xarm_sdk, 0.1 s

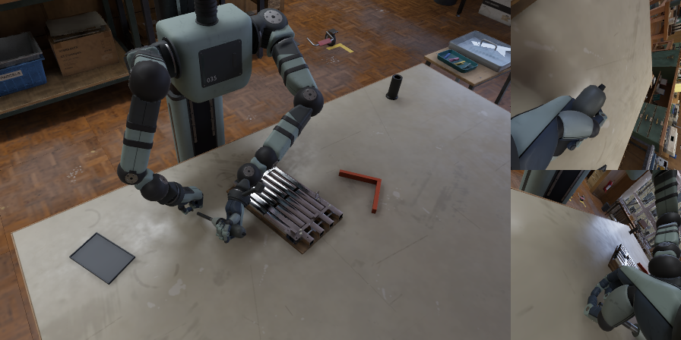R 377 -253 12, 6 2 -100, -20 98 0, 0, tips 15 33 91, 16 44 91, 5 38 53, -8 36 48. L 537 -255 72, 29 -94 20, -45 5 89, 0, tips 31 -55 85, 16 -28 62, 5 -27 61, -7 -24 56. Base. Camera 1101 -506 939, -59 38 -71, 54 84 1
right.set_servo_cartesian([376.5, -253.5, 11.8, 179.8, 3.7, -168.6])
right.set_gripper_position(0)
right.move_thumb(14.7, 33.2, 90.9)
right.move_index(16.0, 43.6, 91.1)
right.move_middle(5.3, 37.8, 53.4)
right.move_ring(-8.4, 35.7, 47.7)
left.set_servo_cartesian([537.3, -255.3, 72.5, 77.3, -24.1, 22.4])
left.set_gripper_position(0)
left.move_thumb(30.7, -55.0, 85.3)
left.move_index(16.3, -28.4, 61.7)
left.move_middle(4.8, -27.2, 61.2)
left.move_ring(-7.5, -24.3, 56.4)
base.move(0.0, 0.0, 0.0)

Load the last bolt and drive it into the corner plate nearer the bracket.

right.set_servo_cartesian([374.5, -247.6, 1.9, 179.7, 3.6, -165.4])
right.move_thumb(14.8, 37.1, 88.8)
right.move_index(17.0, 40.6, 89.1)
right.move_ring(-8.3, 35.0, 48.4)
left.set_servo_cartesian([537.3, -255.4, 72.9, 77.6, -24.1, 22.3])
left.move_thumb(28.7, -60.9, 82.4)
left.move_index(18.3, -36.3, 44.6)
left.move_middle(5.5, -37.2, 47.1)
left.move_ring(-8.7, -36.4, 45.4)
base.move(0.0, 0.1, 0.0)
